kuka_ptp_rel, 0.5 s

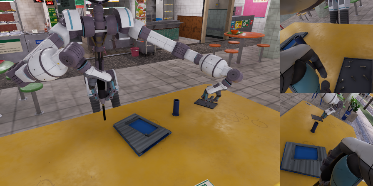R joints 70 44 -44 100 89 -84 -36, 676 -174 1053, -4 -3 -100, 17 98 -4, 24, tips 21 31 153, 34 74 155, 8 77 154. L joints 68 47 -46 41 90 -108 -125, 635 593 814, -13 4 -99, 42 91 -2, 0, tips 24 -43 133, 27 -73 135, 9 -54 93. Torso joints 519. Base. Camera 1529 -368 1458, -83 38 -42, 43 90 -3

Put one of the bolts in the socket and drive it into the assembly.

R: PTP_REL {A1 -0.08, A2 0.51, A3 0.38, A4 -0.45, A5 0.47, A6 -0.25, A7 -0.85}
R: GRIP(9.3)
L: PTP_REL {A1 -0.03, A2 0.02, A3 0.01, A4 0.09, A5 0.01, A6 0.01, A7 0.07}
